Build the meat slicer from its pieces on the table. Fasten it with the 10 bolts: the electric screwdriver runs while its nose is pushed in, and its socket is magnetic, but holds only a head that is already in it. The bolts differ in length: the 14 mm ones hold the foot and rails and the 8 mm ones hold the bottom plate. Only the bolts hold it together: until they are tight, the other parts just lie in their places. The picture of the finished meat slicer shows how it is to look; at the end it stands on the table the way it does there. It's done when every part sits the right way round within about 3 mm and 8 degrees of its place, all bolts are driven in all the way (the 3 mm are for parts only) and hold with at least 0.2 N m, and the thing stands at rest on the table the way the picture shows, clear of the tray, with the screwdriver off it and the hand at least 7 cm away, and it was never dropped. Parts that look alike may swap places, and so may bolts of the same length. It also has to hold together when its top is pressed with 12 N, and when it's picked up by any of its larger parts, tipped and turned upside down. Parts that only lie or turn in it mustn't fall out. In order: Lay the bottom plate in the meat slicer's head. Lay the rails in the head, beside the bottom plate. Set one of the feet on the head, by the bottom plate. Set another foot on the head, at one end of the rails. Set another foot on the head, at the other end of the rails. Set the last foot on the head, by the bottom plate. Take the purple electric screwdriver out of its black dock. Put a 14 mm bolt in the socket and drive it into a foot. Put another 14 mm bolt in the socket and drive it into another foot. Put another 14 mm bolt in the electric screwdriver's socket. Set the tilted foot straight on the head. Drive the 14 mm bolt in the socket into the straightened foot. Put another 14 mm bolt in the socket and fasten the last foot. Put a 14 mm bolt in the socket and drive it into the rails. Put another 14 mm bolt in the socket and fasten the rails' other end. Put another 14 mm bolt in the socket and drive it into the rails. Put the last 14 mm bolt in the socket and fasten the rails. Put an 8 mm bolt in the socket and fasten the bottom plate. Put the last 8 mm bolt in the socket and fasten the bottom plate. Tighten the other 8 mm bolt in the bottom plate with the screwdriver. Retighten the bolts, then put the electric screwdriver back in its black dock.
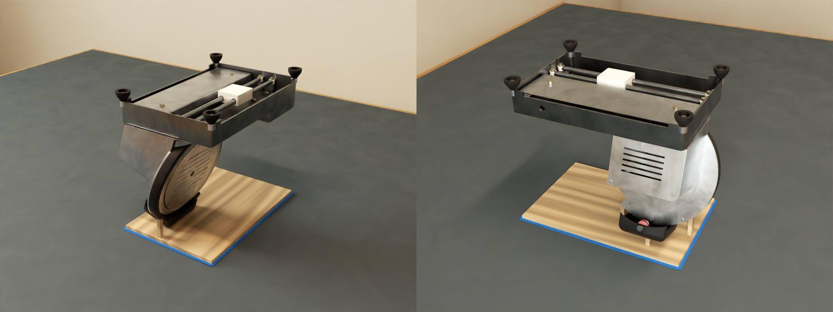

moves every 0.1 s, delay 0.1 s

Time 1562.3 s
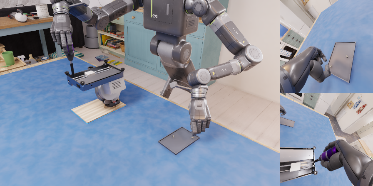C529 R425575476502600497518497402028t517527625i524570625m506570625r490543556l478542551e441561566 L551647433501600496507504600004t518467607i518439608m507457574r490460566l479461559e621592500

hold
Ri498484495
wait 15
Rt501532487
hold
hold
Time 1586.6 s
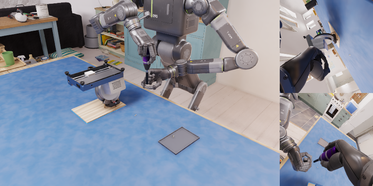C529 R505590489504600501564498423027t517527625i524569625m506569625r490543556l478542551e443567566 L507627489459520411591500458000t518459606i519447607m507456566r490459559l479459554e620594501

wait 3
L501499502i500501500m500500501
L503499504501499501500t500502500i500498500m500500502r500500502l500500502
L510499505504498503500t499506501i499494501m499500505l501502503
L519501504508496507500t499507501i499493501m499500504r501503504l501502503
L530505502513493511500i499495500r500502504l500502503
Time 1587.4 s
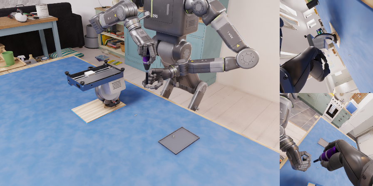C529 R505590489504600501564498423027t517527625i524569625m506569625r490543556l478542551e443567566 L510628490460522411591504460000t518462606i519443608m506457570r490459561l479461556e621594502

L541509498518489515500t500503500m500500502r500501503l500500502
L547512492522486516500m500500502e524475502
L547514485523484516500m500500502r500499501l500499501
L542516477523482515500m500500502r500499501
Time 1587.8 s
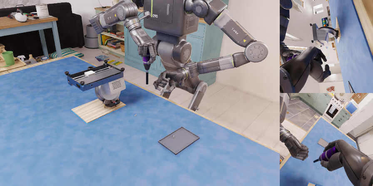C529 R505590489504600501564498423027t517527625i524569625m506569625r490543556l478542551e443567566 L526632489467538413593531478003t517466606i518440608m506457573r490461565l479461559e631586504

L533516469521481512500l500500501
L523515461521479509500
L511512454521478506500
L502509449522476505500e490502489
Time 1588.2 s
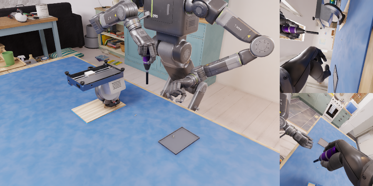C529 R505590489504600501564498423027t517527625i524569625m506569624r490543556l478542551e443567566 L539640476482559421587546514003t517467606i518439608m506457574r490460566l479461560e635579503

L495505447524476504500
L491501448526476505500
L489498450528476506500
Ri497484495 L489496454529477506500
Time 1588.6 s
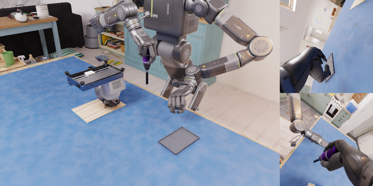C529 R505590489504600501564498423027t517527625i524569625m506569625r490543556l478542551e443567566 L538643456500581442573540556003t517467606i518439608m506457574r490460566l479461560e630580498

L490495456530478507500
L491496460528479507500
L492499466525482507500
L494503475520486505500
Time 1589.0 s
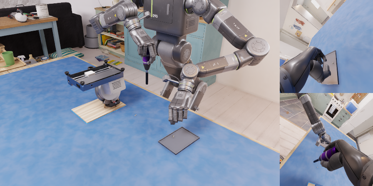C529 R505590489504600501564498423028t517527625i523570625m506569624r490543556l478542551e443567566 L534642439503598478548518586004t517467606i518439608m506457574r490460566l479461560e621581490

L496506483514491504500
L498507491508495502500
L500507498
L500505501
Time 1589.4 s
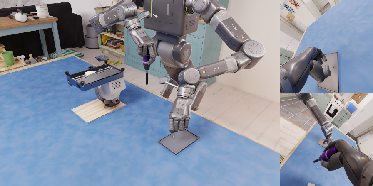C529 R505590489504600501564498423028t517527625i523570625m506569624r490543556l478542551e443567566 L532645433500600496537503593004t517467606i518439608m506457574r490460566l479461560e615583486

hold
L500500501
hold
hold
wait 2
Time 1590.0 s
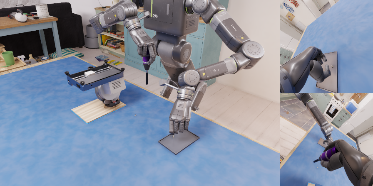C529 R505590489504600501564498423028t517527625i523570625m506569625r490543556l478542551e443567566 L533646433500600496537503593004t517467606i518439608m506457574r490460566l479461560e615584487

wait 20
Rm500484494
hold
hold
Rt501533487
hold
hold
hold
hold
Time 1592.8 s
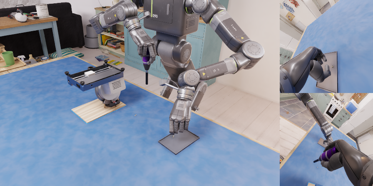C529 R505590489504600501564498423028t516527624i523569625m506569625r490543556l478542551e443567566 L533646433500600496537503593004t517467606i518439608m506457574r490460566l479461560e615584487

Rt503532487
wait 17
Rm499484493
Rt504532487
hold
hold
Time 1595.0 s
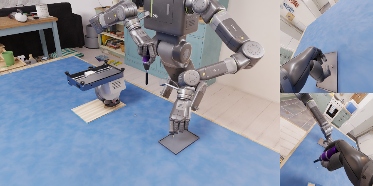C529 R505590489504600501564498423027t516527624i523570625m505569625r490543556l478542551e443567566 L533646433500600496537503593004t517467606i518439608m506457574r490460566l479461560e615584487

Rt502532488
hold
Rt501532488
hold
hold
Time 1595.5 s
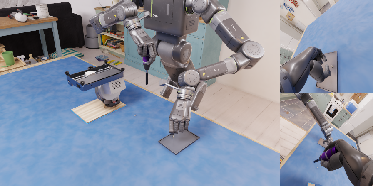C529 R505590489504600501564498423027t518527625i523570625m505569624r490543556l478542551e443567566 L533646433500600496537503593004t517467606i518439608m506457574r490460566l479461560e615584487

hold
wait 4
Rt501532488
hold
hold
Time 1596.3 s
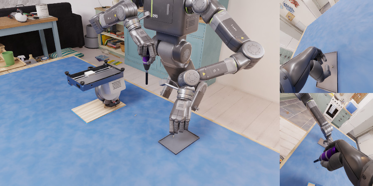C529 R505590489504600501564498423027t517527625i523570625m505569624r490543556l478542551e443567566 L533646433500600496537503593004t517467606i518439608m506457574r490460566l479461560e615584487

hold
Ri499484496
hold
hold
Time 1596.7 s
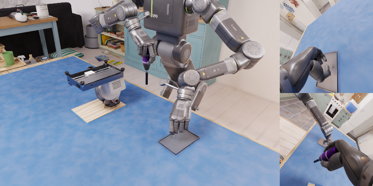C529 R505590489504600501564498423027t516527625i524569625m505569624r490543556l478542551e443567566 L533646433500600496537503593004t517467606i518439608m506457574r490460566l479461560e615584487

hold
hold
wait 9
Rm501484494 L499499501498499501500
L497501500495499502500e501502502
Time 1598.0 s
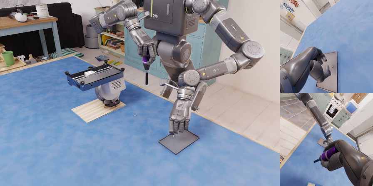C529 R505590489504600501564498423027t516527625i524569625m505569624r490543556l478542551e443567566 L533646433500600496537503593004t517467606i518439608m506457574r490460566l479461560e615584487

Ri497485495 L494503500490500504500
L492505499486500506500
L491507500485500507500
Rt503533487 L493509499487500505500
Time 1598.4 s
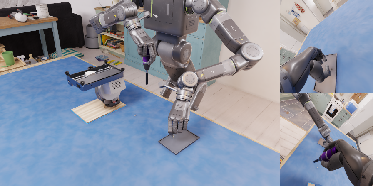C529 R505590489504600501564498423028t516526625i524569625m507569625r490543556l478542551e443567566 L530648432495599484536516592003t517467606i518439608m506457574r490460566l479461560e615587489

L496509500491500503500
L499509501
L501508503499500501500
L504505504
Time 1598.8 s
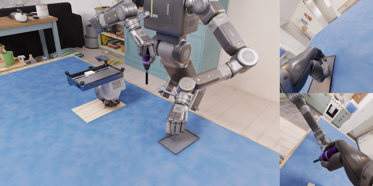C529 R505590489504600501564498423028t516527625i523569625m507569625r490543556l478542551e443567566 L528652431490596472535530589004t517467606i518439608m506457574r490460566l479461560e614593494

L507503505
L509501504
Rt504533487 L510501502
L510501499
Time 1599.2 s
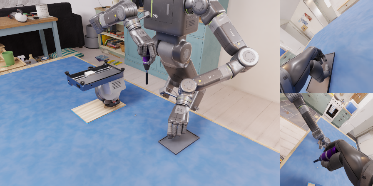C529 R505590489504600501564498423028t516527625i523569625m507569625r490543556l478542551e443567566 L530654433490596472535530589003t517466606i518439608m506457574r490460566l479461560e615593496

L508499495
L506499493
L503498491
L501497491
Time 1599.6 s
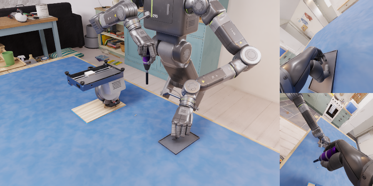C529 R505590489504600501564498423028t517526625i523570625m507569625r490543556l478542551e443567566 L534654431490596472535530589003t517467606i518439608m506457574r490460566l479461560e617591495

L499495493500501500500
L499491497500502499500
Rm499484493 L499488500502506498500
L499488503506512496500
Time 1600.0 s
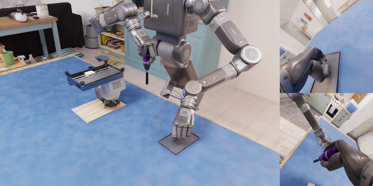C529 R505590489504600501564498423028t517526625i523570625m507569625r490543556l478542551e443567566 L534653428490596472536529589003t517467606i518439608m506457574r490460566l479461560e617590494

L499488504510519493500
L498487505512523492500
L499488505512523492500
Rt502533487 L500490504510519494500
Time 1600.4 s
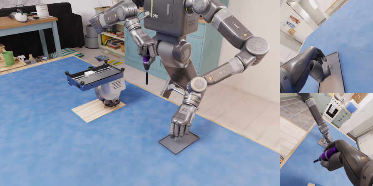C529 R505590489504600501564498423028t517526625i523570625m506569625r490543556l478542551e443567566 L534649429493599486557516581003t517467606i518439608m506457574r490460566l479461560e619577485

L500492503507513496500
hold
hold
hold
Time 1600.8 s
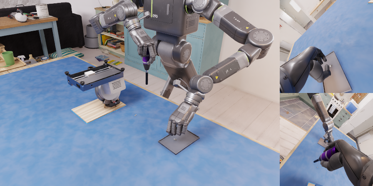C529 R505590489504600501564498423028t517526625i523570625m506569625r490543556l478542551e443567566 L534646431498600497572504569003t517467606i518439608m506457574r490460566l479461560e618569480

hold
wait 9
Rt501533487
hold
hold
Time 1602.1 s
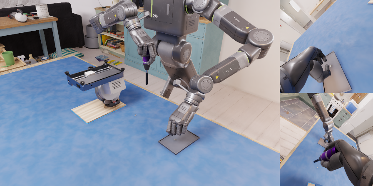C529 R505590489504600501564498423028t516526625i523569625m506569625r490543556l478542551e443567566 L534646431498600497572504569003t517467606i518439608m506457574r490460566l479461560e618569480

hold
hold
hold
hold
hold
hold
Rt503533488
hold
Rt503533487
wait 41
L500499501
L500502501500499500500
L500505501500497500500
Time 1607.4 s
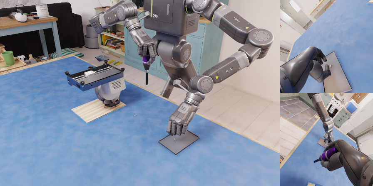C529 R505590489504600501564498423028t516526625i523569625m506569625r490543556l478542551e443567566 L534647431498600497572504569003t517467606i518439608m506457574r490460566l479461560e618569480

L499509501500496500500
L499512501499496500500
L500513501499496500500
L500511501500496500500
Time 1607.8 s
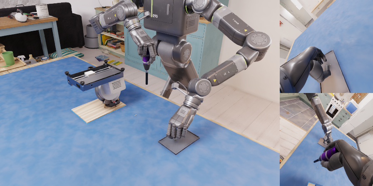C529 R505590489504600501564498423028t516527625i523569625m506569625r490543556l478542551e443567566 L534651430498600496569504573003t517467606i518439608m506457574r490460566l479461560e617572481

L500508501
L500507501
L500506502
Ri499485496 L500504502
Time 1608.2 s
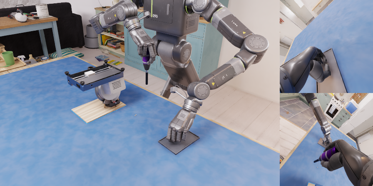C529 R505590489504600501564498423028t516527625i523569625m506569625r490543556l478542551e443567566 L534655430498600497566504575003t517467606i518439608m506457574r490460566l479461560e616575482

L500502501
L500501501
hold
hold
Lt500499500i500501500
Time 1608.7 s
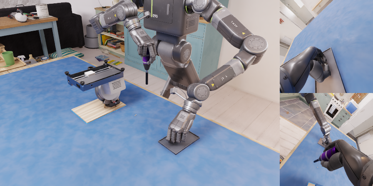C529 R505590489504600501564498423028t516527625i524569625m506569625r490543556l478542551e443567566 L534656430498600497566504575003t517467606i518439607m506457574r490460566l479461560e615576482

Lt501496499i501503499m500500498r500500498l500499498
Lt501494498i501505498m500500497r500500497l501500497
Li501505498m500500497l501500497
Lm500500497r500500497l501500497
Lt500498500i500502500m500500497r500500497
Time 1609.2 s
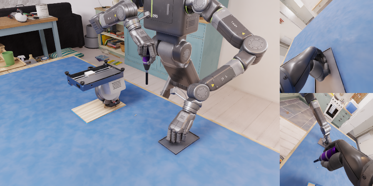C529 R505590489504600501564498423028t516527625i524569625m506569625r490543556l478542551e443567566 L534656430498600497567504575000t518461604i519444605m506457571r490460563l479461557e615577482

Rt504533487 Li500502500m500500497l500500498
Lt500498500i500502500m500500497r500500497l500500498
Lt500497500i500503500m500500497l500500498
Rt502533487 Lt500497499m500500497r500499497l500499498
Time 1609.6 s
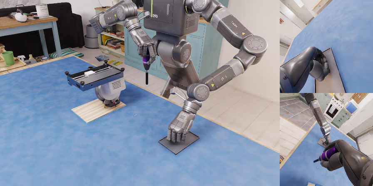C529 R505590489504600501564498423027t517527625i524569625m506569625r490543556l478542551e443567566 L534656430498600497566504575000t518460604i519446606m506457567r490460560l479461554e615577482

Lt500497499i501503499m500500497l500499498
Lt500496499i501504499m500499498r500499498
Lt500498499i501503499m500499498r500499498l500499498
Lt499502501i499499501m500499500r500498499l500499500
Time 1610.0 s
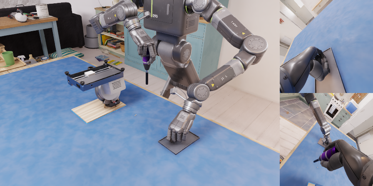C529 R505590489504600501564498423027t517527625i524569625m506569625r490543556l478542551e443567566 L534656430498600497566504575000t518459605i520446607m506456564r490459557l479460552e615577482

Lm500500504r500500503l500500503
Lm500501507r500501506l500501505
Lt500499500i500500501l500501505
L500498501i500501500m500500502l500501502
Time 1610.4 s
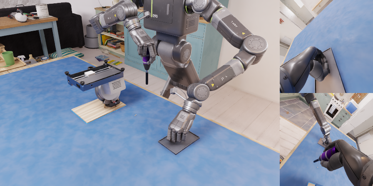C529 R505590489504600501564498423027t517527625i524569625m506569625r490543556l478542551e443567566 L534656430498600497566504575000t518460605i519446607m506457568r490459561l478460555e615577482

L500496501m500499499r500500499l501500500
L500494501t500499500l501500498
L500490501m500500499
L501485501i500502499m500500499r499499499
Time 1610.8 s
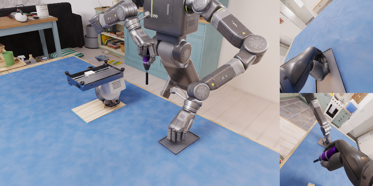C529 R505590489504600501564498423027t517527625i524569625m506569625r490543556l478542551e443567566 L534655430498600497566504575000t518460605i519446607m506456568r490459561l479460555e615576482

L500481501499500499500t500499499
L500482501
L499487501500500500500t500498499
L500493501
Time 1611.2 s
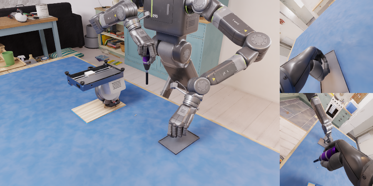C529 R505590489504600501564498423027t517527625i524569625m506569625r490543556l478542551e443567566 L534649430499600496566504575000t518460605i519446607m506456567r490458560l479460554e617573481

hold
hold
hold
Lr500500499
hold
hold
Ll500499500
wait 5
Rt501533487
hold
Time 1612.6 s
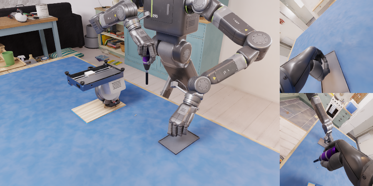C529 R505590489504600501564498423027t517527625i524569625m506569625r490543556l478542551e443567566 L534648430499600497566504575000t518460605i519446607m506456567r490459559l479459554e617572481

hold
Rt502533487
hold
Rt503533487
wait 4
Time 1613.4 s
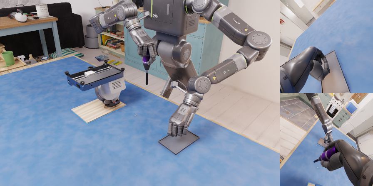C529 R505590489504600501564498423027t516527625i524569625m506569625r490543556l478542551e443567566 L534648430499600497566504575000t518460605i519446607m506456567r490459559l479459554e617572481

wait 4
R499497501 L498496503498501499500
R498495501500501499500 L495492506494502499500
R495492501500503497500 L491487513489505498500
R492487501499505496500 L487483520482508496500
R489482501498506496500 L482478527476511494500
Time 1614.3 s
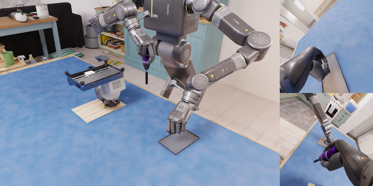C529 R504589489506600501563497422027t516527625i524569625m506569625r490543556l478542551e443567566 L532646432500599489569508572000t518460605i519446607m506456567r490459559l479459554e618572482

R486476500496507496500 L477475533472515493500
R485471500494507498500 L475476536471518493500
R485466501492506501500m500484494 L475480538470521493500
R488466502491505504500 L476485541471524494500
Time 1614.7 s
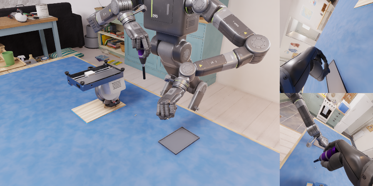C529 R499581488511599496555490417027t516527625i524569625m506569625r490543556l478542551e439565569 L524637442503589455582524552000t518459605i519446607m506456567r490459559l479459554e619577485

R492469502491504505500 L478489545473525494500
R498477501494504505500 L481491547474525493500e501509508
R503486501498504504500t503533487 L483492549473525493500
R509496500502504503500 L485491551472524493500
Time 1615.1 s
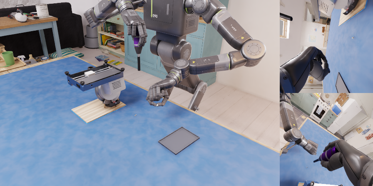C529 R496570488504599484551484415028t516527625i524569625m506569625r490543556l478542551e436560570 L515631458489566426595528511000t518459605i519446607m506456567r490459559l479459554e618583489

R514506500506504501500 L487489553471523492500
R517513499508504499500 L489488549473520492500
R516517499509504498500i497484495 L491488544475517493500
R513520500508503498500 L493490535480513494500
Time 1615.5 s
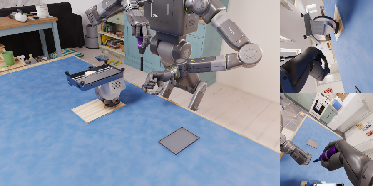C529 R500572487502600491546491412028t517527625i524569625m506569625r490543556l478542551e440558566 L509626477469537412595514473000t518459605i519446607m506456567r490459559l479459554e619587493

R508522501506502498500 L495492525485509496500
R504522501 L496495515491505497500
R501520501
R500517501500500500500 L499499502500501500500
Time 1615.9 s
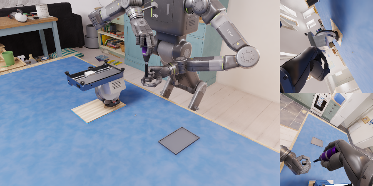C529 R505581487504600499543497410028t517527625i524570625m506569625r490543556l478542551e443562564 L506623488459520411591500458000t518459605i519446607m506456567r490459559l479459554e618590495

R500511501t504533487 L500499500
R500506501 Le499497496
hold
Rt502533487
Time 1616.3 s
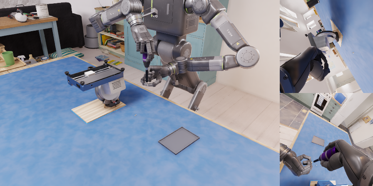C529 R505587487504600499543498410028t518527625i524570625m506569625r490543556l478542551e443565565 L506623488458520411591500457000t518459605i519446607m506456567r490458559l479459554e618589494

hold
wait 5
Rt501533487
hold
hold
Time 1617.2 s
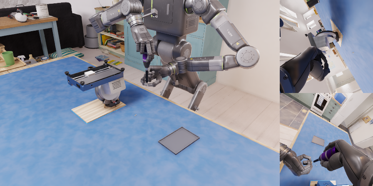C529 R505587487504600499543498410028t518526625i523570625m506569625r490543556l478542551e443565565 L506623488458520411591500458000t518459605i519446607m506456567r490459559l479459554e618589494

hold
hold
Ri498485495
hold
hold
hold
hold
Ri498485496
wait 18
Rm499484493
Rt501533487
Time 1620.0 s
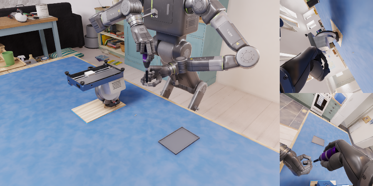C529 R505587487504600499543498410028t517527625i524570625m506569625r490543556l478542551e443565565 L506623488458520411591500458000t518459605i519446607m506456567r490459559l479459554e618589494

hold
hold
hold
hold
